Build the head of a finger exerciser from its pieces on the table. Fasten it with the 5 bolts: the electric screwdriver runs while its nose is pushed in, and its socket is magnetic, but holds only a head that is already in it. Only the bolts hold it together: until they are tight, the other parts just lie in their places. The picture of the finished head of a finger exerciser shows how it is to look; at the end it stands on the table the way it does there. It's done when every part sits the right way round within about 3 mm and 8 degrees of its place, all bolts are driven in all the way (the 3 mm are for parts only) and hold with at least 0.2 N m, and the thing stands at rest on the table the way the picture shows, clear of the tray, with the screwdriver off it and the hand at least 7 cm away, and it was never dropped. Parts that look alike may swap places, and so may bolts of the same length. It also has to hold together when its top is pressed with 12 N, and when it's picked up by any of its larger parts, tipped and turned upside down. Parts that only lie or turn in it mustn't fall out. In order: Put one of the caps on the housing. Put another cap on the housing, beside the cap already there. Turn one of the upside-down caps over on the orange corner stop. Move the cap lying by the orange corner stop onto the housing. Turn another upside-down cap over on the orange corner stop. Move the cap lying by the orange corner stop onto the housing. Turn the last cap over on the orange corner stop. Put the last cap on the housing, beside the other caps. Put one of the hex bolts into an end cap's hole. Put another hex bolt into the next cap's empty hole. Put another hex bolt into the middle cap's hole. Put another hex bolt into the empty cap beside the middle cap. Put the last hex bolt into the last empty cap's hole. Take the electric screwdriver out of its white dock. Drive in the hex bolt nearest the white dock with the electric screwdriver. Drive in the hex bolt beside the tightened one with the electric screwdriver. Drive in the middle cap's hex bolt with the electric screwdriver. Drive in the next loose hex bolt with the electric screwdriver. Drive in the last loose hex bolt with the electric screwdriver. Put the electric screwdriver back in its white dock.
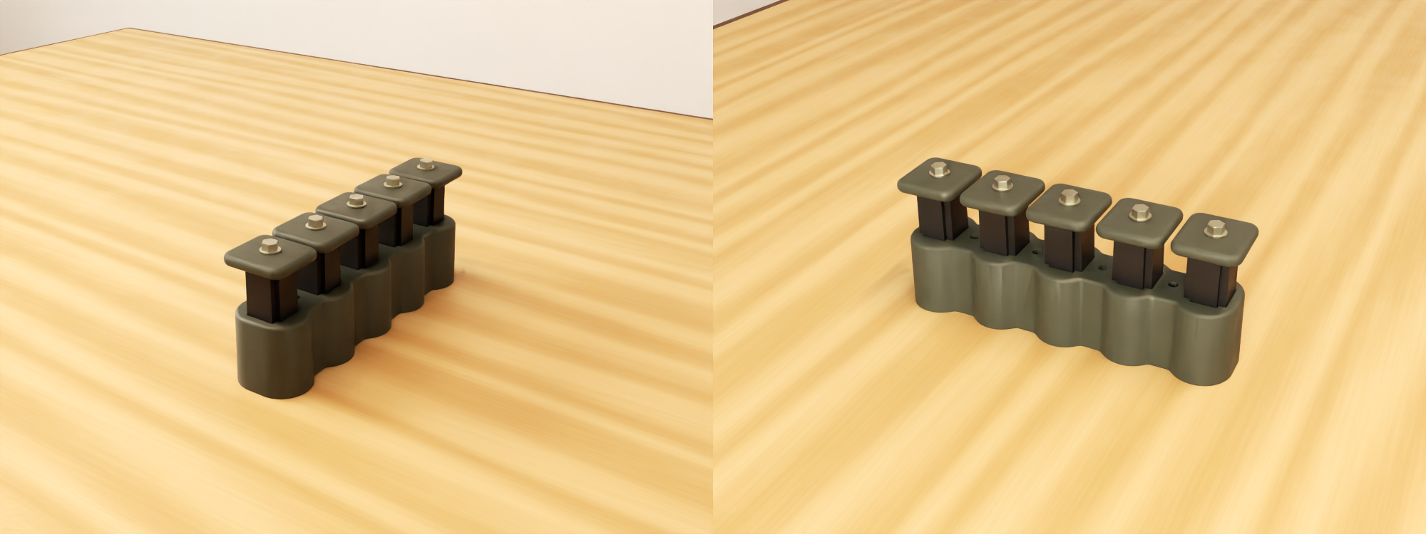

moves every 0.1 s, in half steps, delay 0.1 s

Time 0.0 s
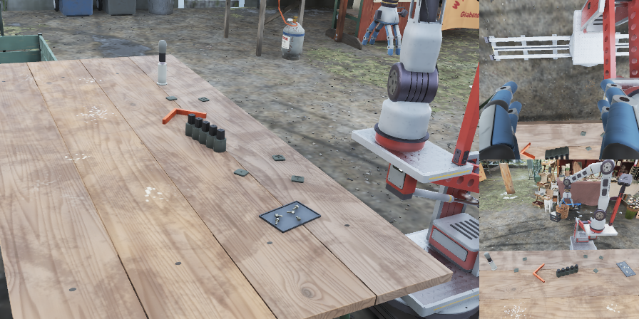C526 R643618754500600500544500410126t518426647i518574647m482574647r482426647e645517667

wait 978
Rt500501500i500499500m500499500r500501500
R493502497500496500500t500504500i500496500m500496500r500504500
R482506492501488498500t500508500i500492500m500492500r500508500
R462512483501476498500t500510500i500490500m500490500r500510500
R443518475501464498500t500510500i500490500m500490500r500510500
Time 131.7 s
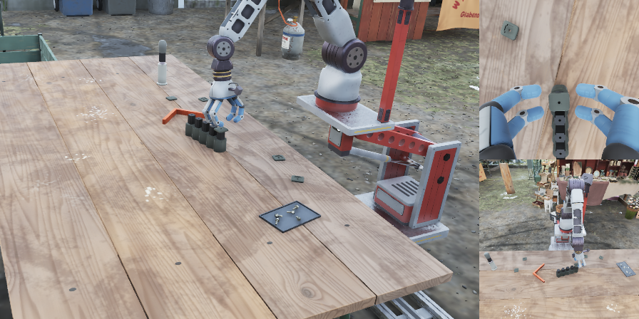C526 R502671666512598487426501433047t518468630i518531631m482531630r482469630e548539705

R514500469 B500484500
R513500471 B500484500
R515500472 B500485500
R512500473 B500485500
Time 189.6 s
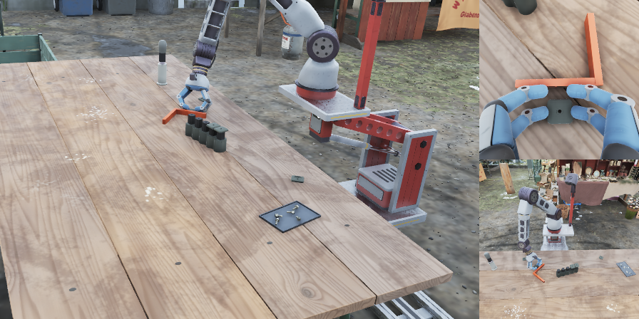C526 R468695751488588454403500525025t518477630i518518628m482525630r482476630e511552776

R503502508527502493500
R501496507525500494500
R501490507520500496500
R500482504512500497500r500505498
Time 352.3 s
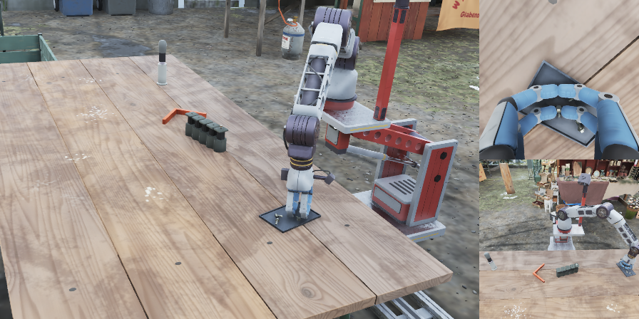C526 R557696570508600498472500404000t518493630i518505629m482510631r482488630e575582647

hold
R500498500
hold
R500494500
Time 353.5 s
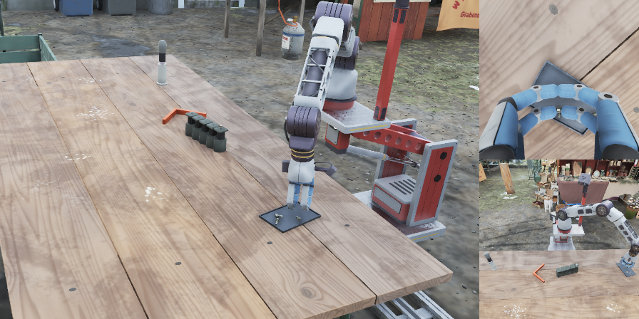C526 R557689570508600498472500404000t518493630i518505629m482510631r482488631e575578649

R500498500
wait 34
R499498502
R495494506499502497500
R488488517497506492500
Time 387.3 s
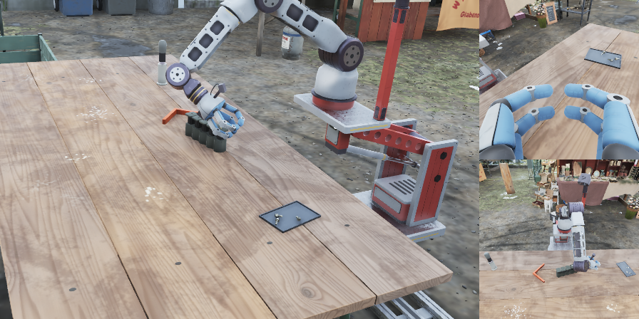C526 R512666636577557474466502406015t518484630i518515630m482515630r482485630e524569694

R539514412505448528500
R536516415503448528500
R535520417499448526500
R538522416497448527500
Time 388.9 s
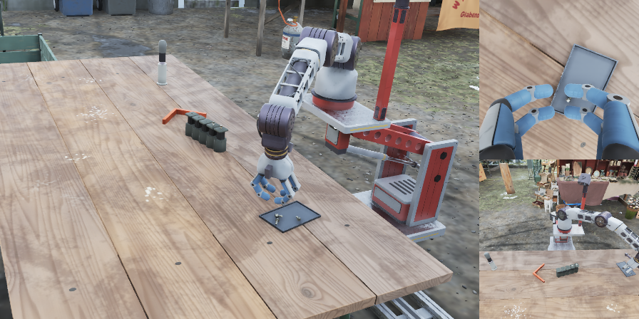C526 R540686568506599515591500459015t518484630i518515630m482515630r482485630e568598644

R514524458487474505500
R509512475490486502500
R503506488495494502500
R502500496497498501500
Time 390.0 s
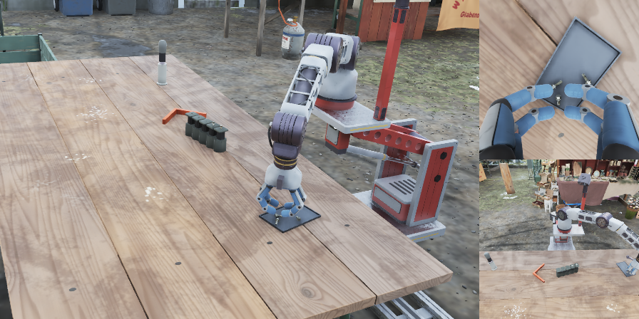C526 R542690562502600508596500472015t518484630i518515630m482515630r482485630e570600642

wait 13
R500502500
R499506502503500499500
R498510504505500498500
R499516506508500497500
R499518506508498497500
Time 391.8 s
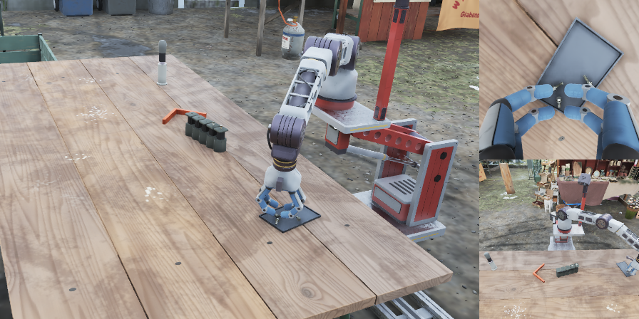C526 R542691563503599511596500472015t518484630i518515630m482515630r482485630e570603642

R499520506507498499500
R500518504
R501514503503500499500
R500510500
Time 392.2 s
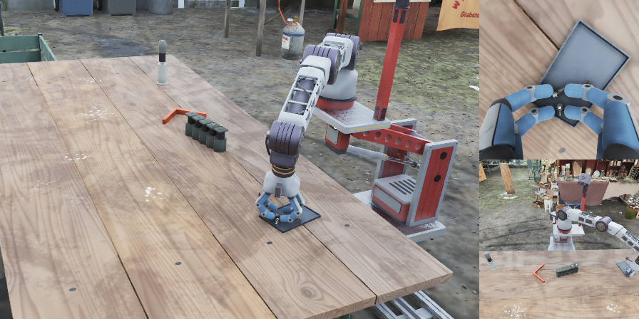C526 R542695564504599515596500473015t518484630i518515630m482515630r482485630e569609641

R500506500
hold
R500502500
hold
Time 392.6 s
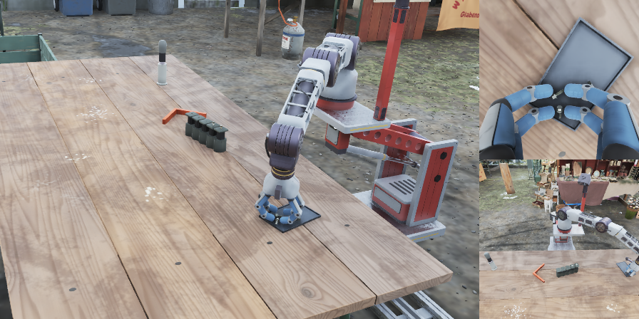C526 R542696564504599515596500473015t518484630i518515630m482515630r482485630e569611641

hold
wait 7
R500498500
Rt500504500i500497500m500497500r500503500
R500498500t500506500i500495500m500495500r500505500
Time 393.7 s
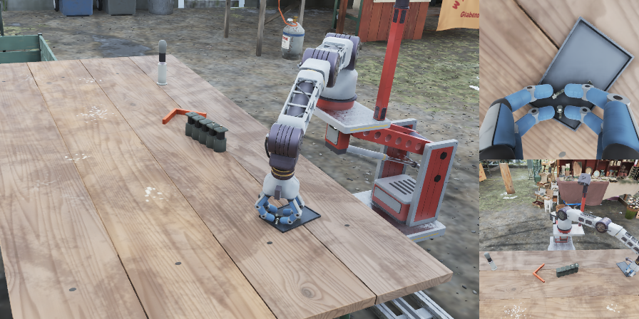C526 R542696564504599515596500473015t518485630i518515630m482515630r482485630e569611641

hold
Rt500504500i500495500m500495500r500505500
Rt500503500i500495500m500500501r500499500
Rt500503500i500495500m500500499r500499500
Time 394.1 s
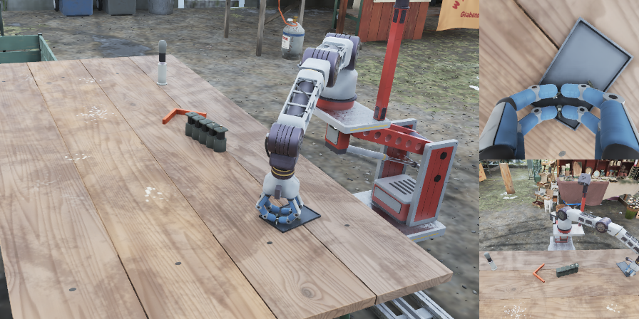C526 R542695564504599515596500473003t518491631i518510630m482511631r482489631e569611641

Rt500503500i500495500m500500499
Ri500499500m500499499r500501500
Rt500501499i500498498m500496498r500504498
Rt500502497i500495496m500493497r500507496
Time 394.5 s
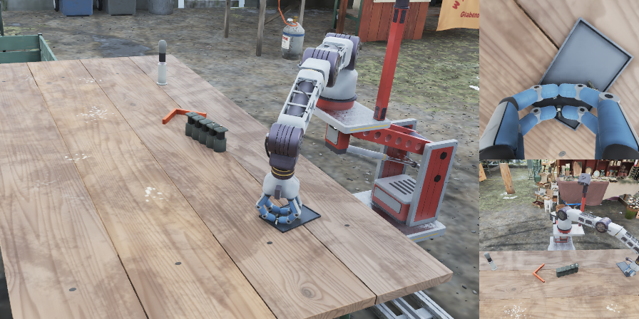C526 R542696564504599515596500473000t518493631i518507631m482511630r482488631e569611641

hold
Rm500493497
hold
hold
hold
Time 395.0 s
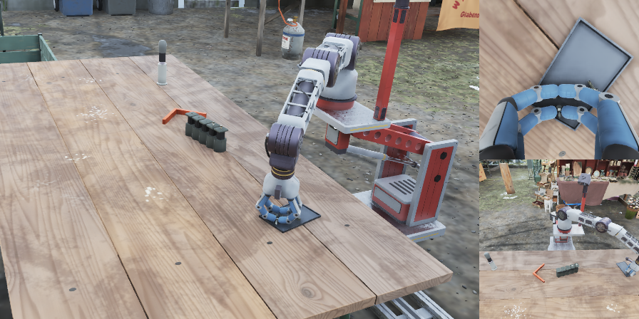C526 R542696564504599515596500473000t518493629i518505629m482511631r482489630e569611641

R500498500
R500496500
R500492500
R500488500
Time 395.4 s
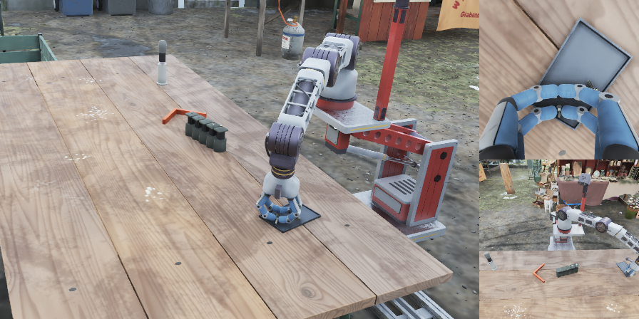C526 R542695564504599515596500473000t518493629i518505629m482511631r482489630e569610641

R500480500
R500476500
R500474500
R500480500
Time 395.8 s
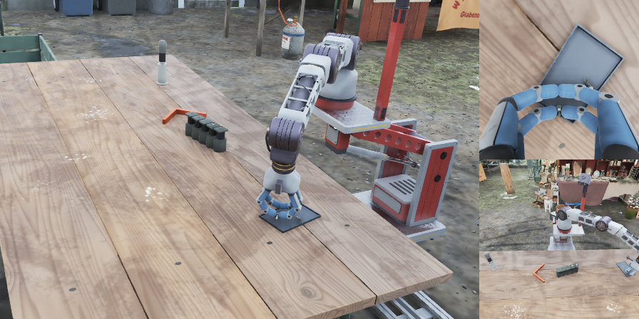C526 R542691564504599515596500473000t518493629i518505629m482511631r482489630e569608641

R500488500
R500494500
hold
hold
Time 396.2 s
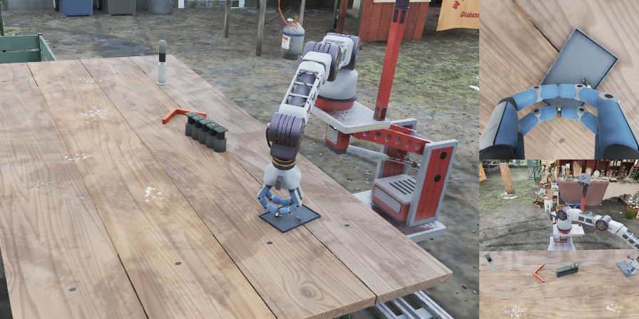C526 R542689564504599515596500473000t518493629i518505629m482511631r482489630e569607641

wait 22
R496498505501502498500
R491494511502504496500
R479486523502510495500
R471480535505514494500
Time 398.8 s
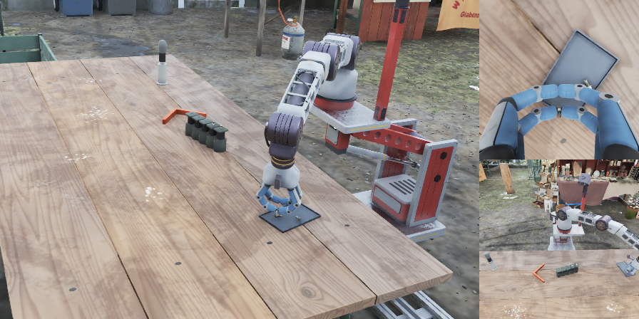C526 R541688565506599516596499471000t518493629i518505629m482511631r482489630e568606642

R459476547507520490500
R455474556508522486500
R450474563509526484500
R450480563511526485500
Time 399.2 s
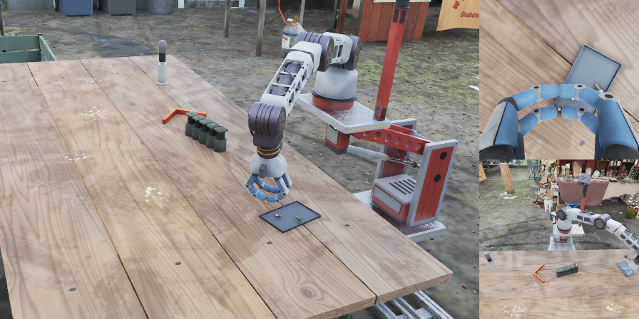C526 R534684574514597518591494459000t518493629i518505629m482511631r482489630e562599646

R450482563511526485500
R452482564509526484500
R456480564509526484500
R460484563507526484500
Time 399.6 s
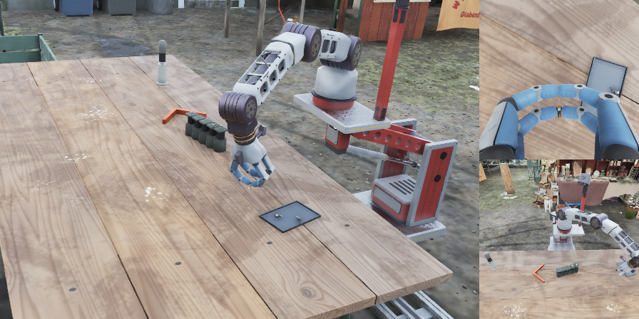C526 R524679587528594521581489443000t518493629i518505629m482511631r482489630e552595652

R461488562508528482500
R460486563510528483500
R460490565510528483500
R463486567508528482500
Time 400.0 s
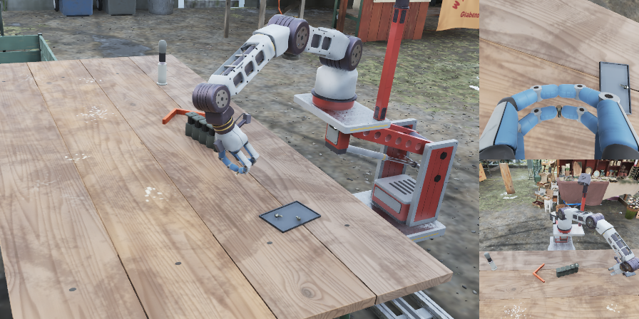C526 R516676599543588520567484427000t518493629i518505629m482511631r482489630e543592659

R464488569508528482500
R466486570508528482500
R470484572506530481500
R472482571507530479500
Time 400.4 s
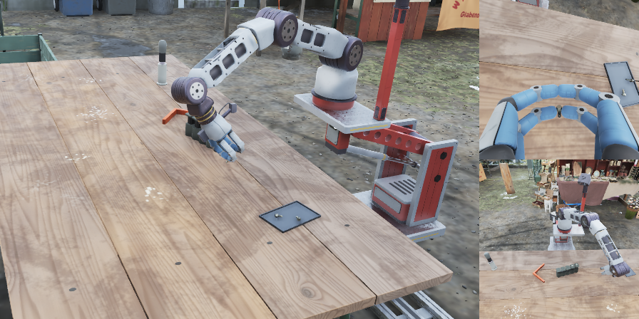C526 R509673613557581515549481415000t518493629i518505629m482511631r482489630e534589668

R477482571507530479500
R477484571507530479500
R474482572505530478500
R472484571505532478500
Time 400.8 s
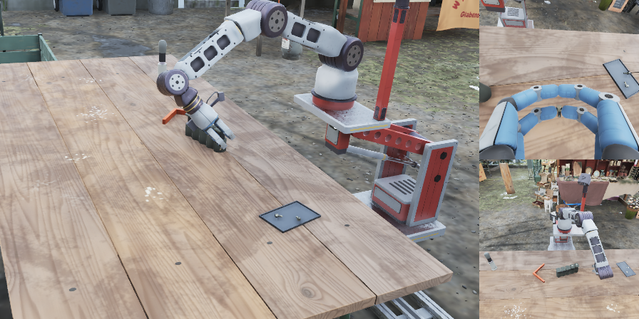C526 R504669627570571504526480406000t518493629i518505629m482511631r482489630e527584678

R472484571505532478500
R474486572504532476500
R474490572503532475500
R476488573503534475500
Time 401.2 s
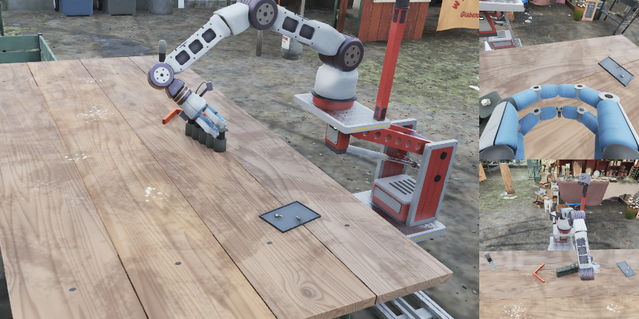C526 R498665643581558487498482402000t518493629i518505629m482511631r482489630e518582693

R478486573503536473500
R479488576502536472500
R478492578500536471500
R476494582500538471500
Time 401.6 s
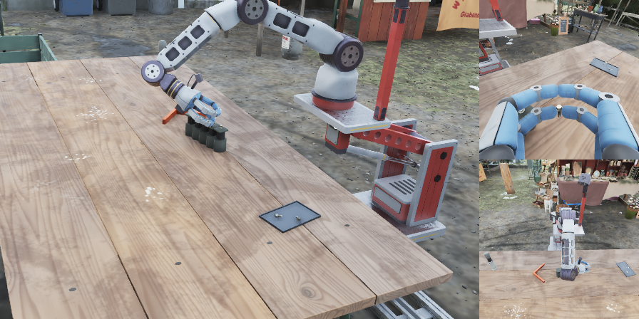C526 R494663656584545470473486405000t518493629i518505629m482511631r482489630e513581704

R477500584498538471500
R478504587498538471500
R481512581497534472500
R482518573495532476500
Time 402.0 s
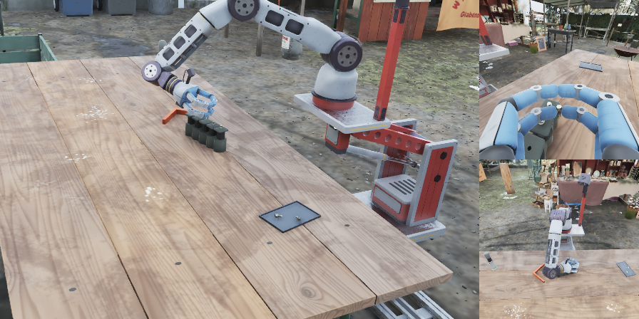C526 R489662672580527447447493416000t518493629i518505629m482511631r482489630e508582720

R485520553496524480500
R491514535497516488500
R496510518499508493500
hold
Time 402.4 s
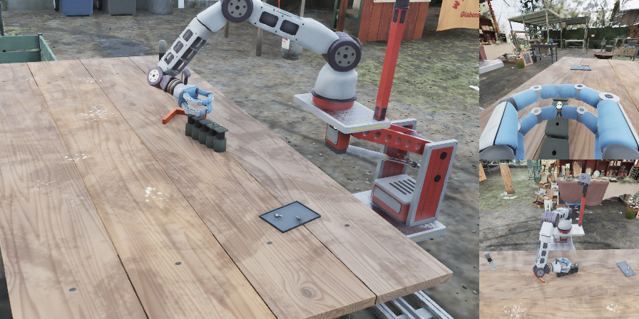C526 R486665683572515433432500427000t518493629i518505629m482511631r482489630e504586731

hold
hold
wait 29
R500502500
R501504498
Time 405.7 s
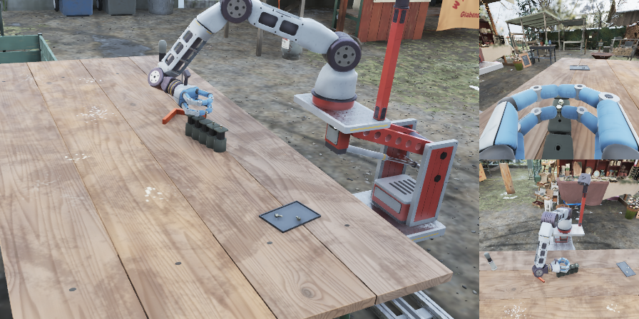C526 R486665684572514432431500428000t518493629i518505629m482511631r482489630e504586732

R501508498
R501510498
R501512498
R503510499
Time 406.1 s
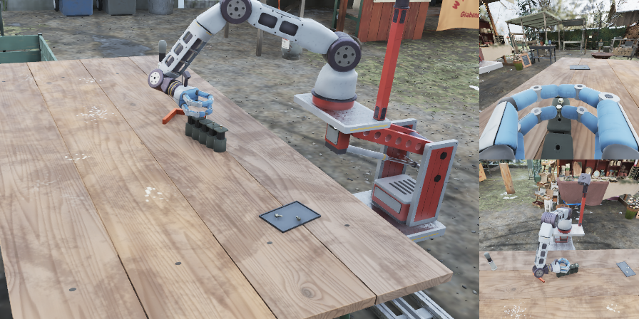C526 R486667684572514432431500428000t518493629i518505629m482511631r482489630e503587732

R502508501
R500504500
hold
hold
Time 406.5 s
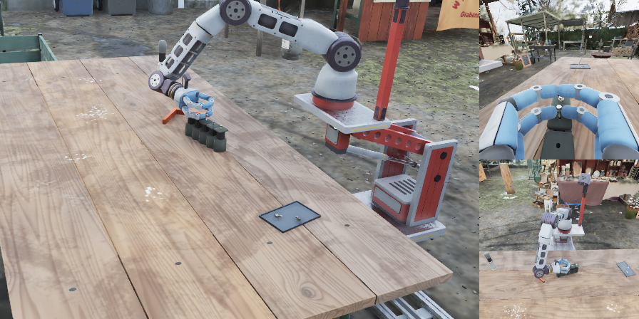C526 R486668684572514432431500428000t518493629i518505629m482511631r482489630e503589732

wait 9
R500502500499500502500
hold
R500502500502500501500
R500502500
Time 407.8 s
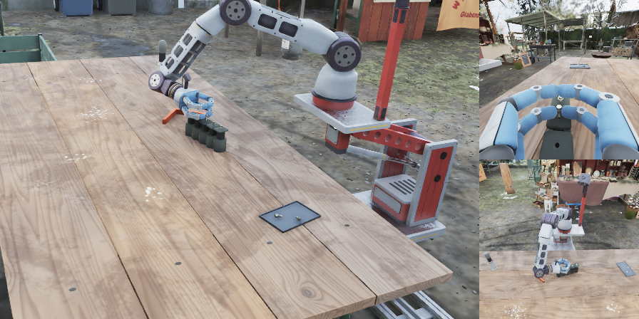C526 R486669684572514432431500428000t518493629i518505629m482511631r482489630e503589732

R500502500500500500500
R500504500496500498500
R500504500497500497500
R500504500497500497500
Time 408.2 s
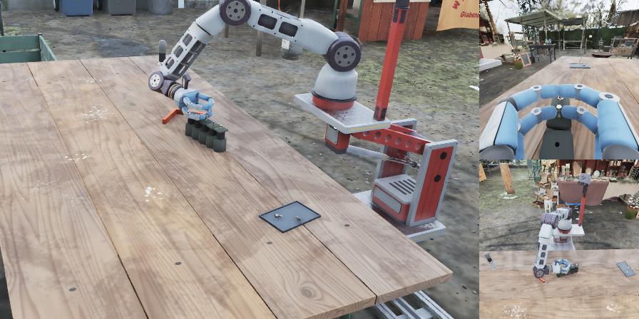C526 R486669684572514432431500428000t518493629i518505629m482511631r482489630e503589732

hold
R500502500
hold
hold
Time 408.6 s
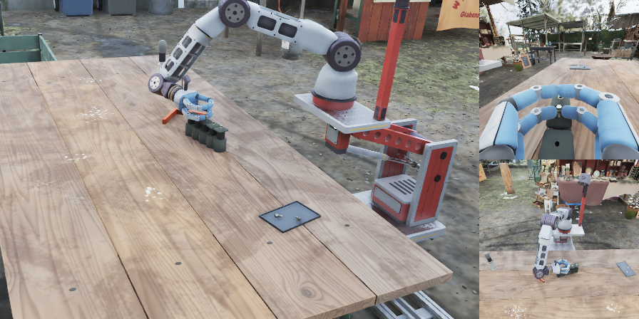C526 R486670683572512431431500428000t518493629i518505629m482511631r482489630e502590732

hold
hold
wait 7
R500502500
R500504500499500497500
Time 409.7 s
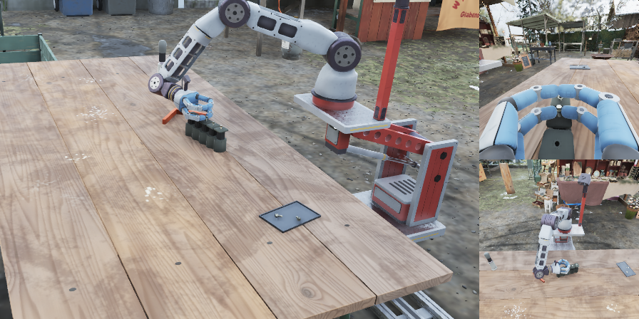C526 R486670683572512431431500428000t518493629i518505629m482511631r482489630e502591732

R500504500497500497500
R500506500
R500506500498500499500
hold
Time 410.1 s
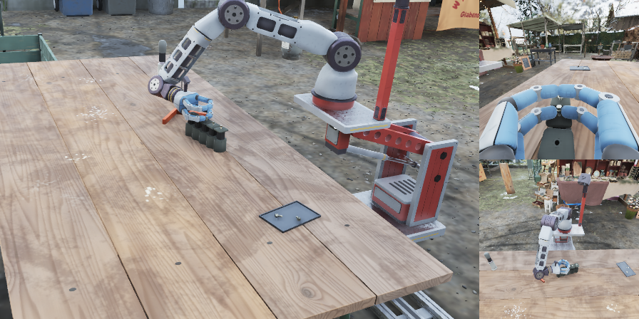C526 R486670683572510431431500428000t518493629i518505629m482511631r482489630e502592732

R500502500
hold
Rt500501499i500497498m500494497r500506497
Rt500497500i500503499m500499498r500501498
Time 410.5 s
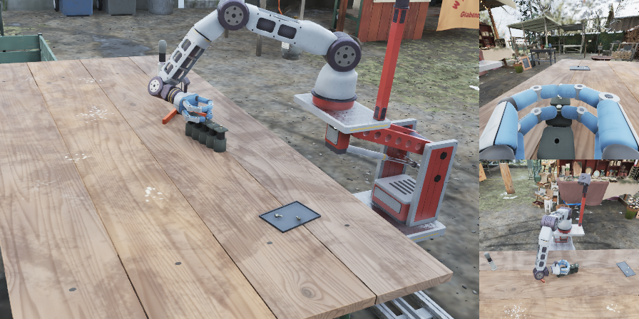C526 R486671684572510431431500428000t518493629i518505629m482511631r482489630e502593732

Rt500491502i500510501m500505500r500496500
Rt500490502i500512502m500507500r500493500
Rt500492501i500510502m500508501
Rm500504501
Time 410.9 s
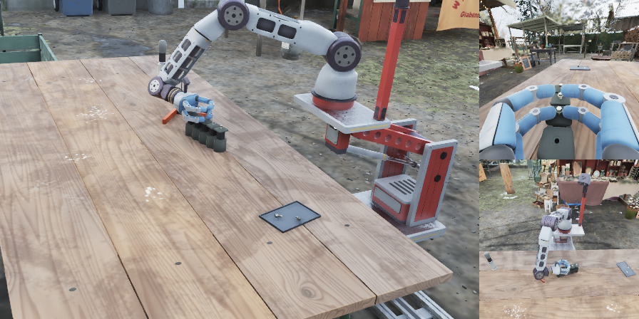C526 R486671683572510431431500428014t518484631i518514630m482515630r482484630e502593732

Rm500502500
hold
R499500502
R497498503
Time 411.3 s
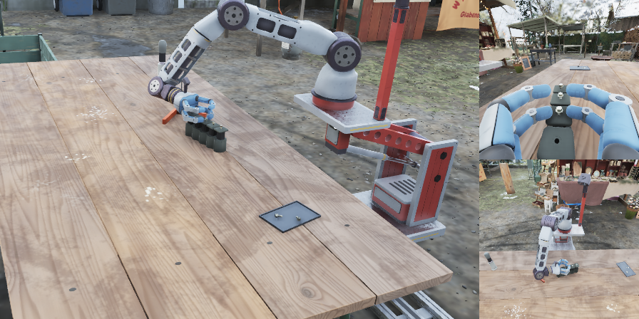C526 R486671683572510431431500428020t518482631i518518631m482518631r482482630e502593732

R493496506
R488490512502500501500
R484484517503500503500
R481474518
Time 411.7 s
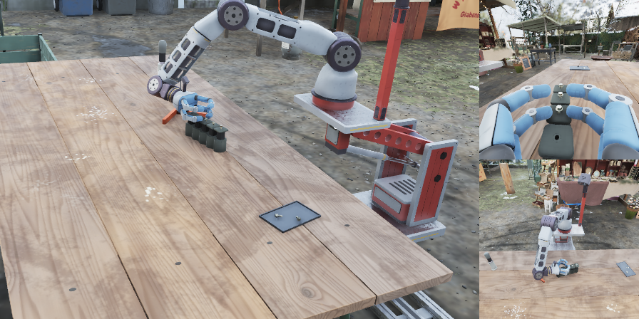C526 R485670685572510431431500428020t518482631i518518631m482518631r482482630e502593733

R484472515
R487476514
R491484509
R496492505
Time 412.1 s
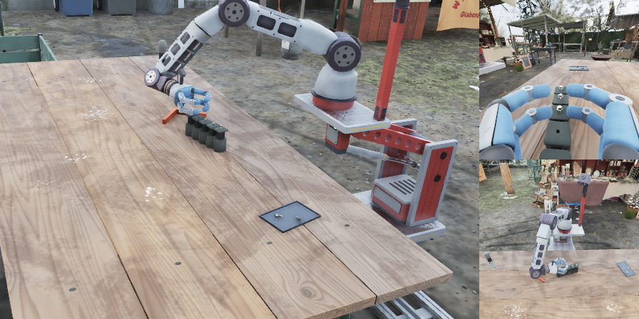C526 R481665688572512431431500428020t518482631i518518631m482518631r482482630e502590735

hold
hold
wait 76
R502498495502500501500t500503500i500498500m500497500r500503500
R509496484504502502500t500504498i500496498m500496498r500504498
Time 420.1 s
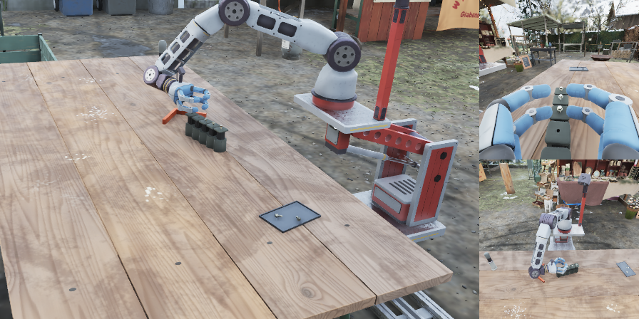C526 R481664689572512431431500428020t518482631i518518631m482518631r482482630e502590735

R519494467506504505500t500507497i500490496m500491496r500509496
R533494447510506511500t500509495i500486492m500486492r500513493
R544494426515508516500t500507497i500489495m500489495r500510495
R553494412520510518500t500496503i500506504m500506504r500495504
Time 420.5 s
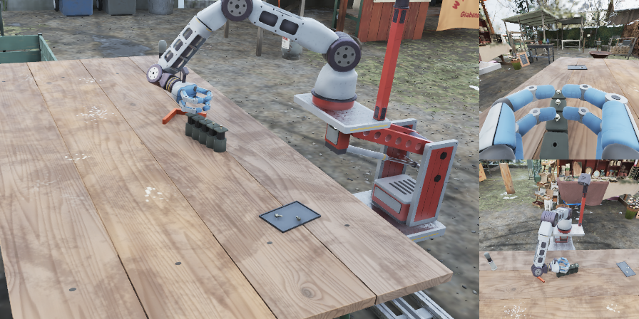C526 R485664682570517430429500429005t518489628i518509627m482510627r482490627e505583732

R556496405522512519500i500510506m500509506
R558498401523512521500
R557504403524512520500
R559506404524512520500
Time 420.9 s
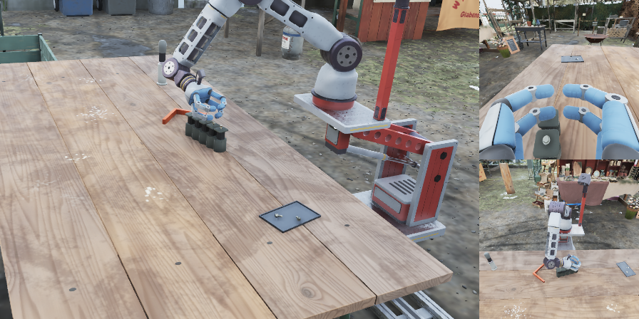C526 R496663663561536429424500435013t518485630i518514630m482514630r482486630e515567721

R558510405524512520500r500499500
R558514405525512518500
R556518405525512518500
R560516402525512518500
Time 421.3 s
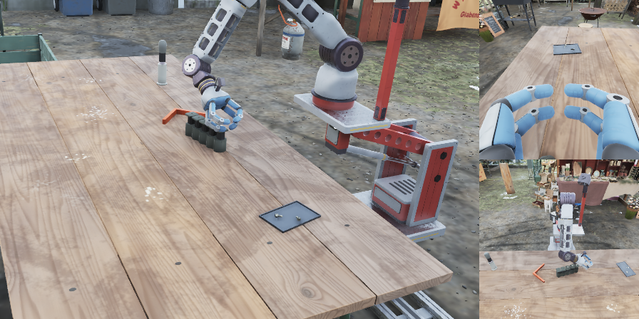C526 R507666644549555432419500442015t518485631i518515631m482515631r482485631e528555708

R560514400526514516500
R560514400526514516500
R558516401526512516500
R557516398526512516500
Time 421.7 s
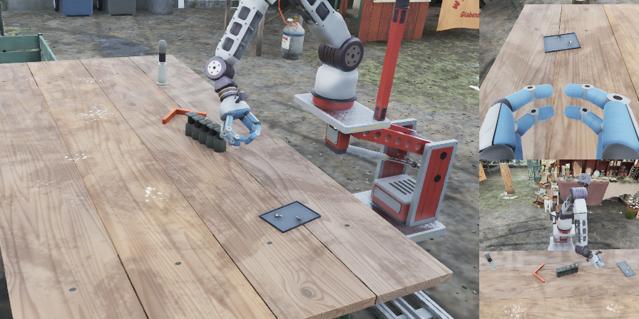C526 R520670624536572440414501449015t518485631i518515631m482515631r482484631e542549695

R557520398527512514500
R558520401527512514500
R556522400526514512500
R556522400526514512500
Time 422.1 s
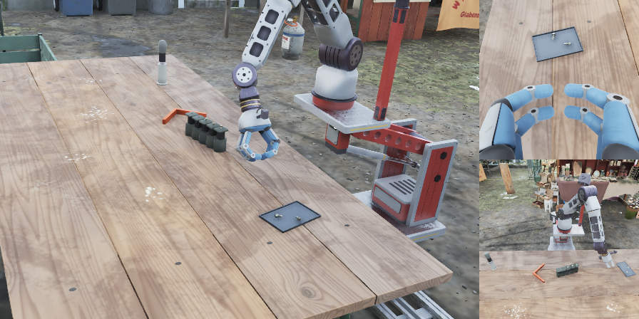C526 R531674604524585453410501456015t518485631i518515631m482515631r482484631e555549681

R556524400527512512500
R554526399527512512500
R553528401528514511500
R551530407528514511500
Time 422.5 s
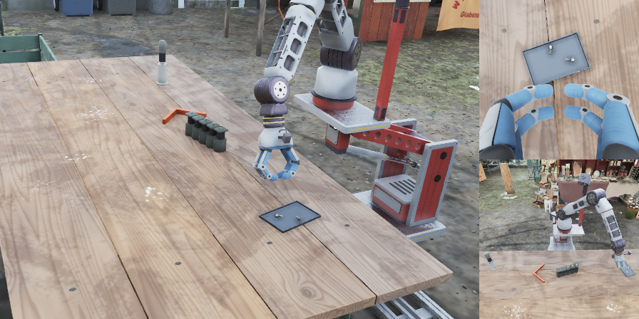C526 R542680584513594468407501464015t518485631i518515631m482515631r482484631e566557666

R549530415526512510500
R546532422523512508500
R538530436517510506500
R525524454512506503500
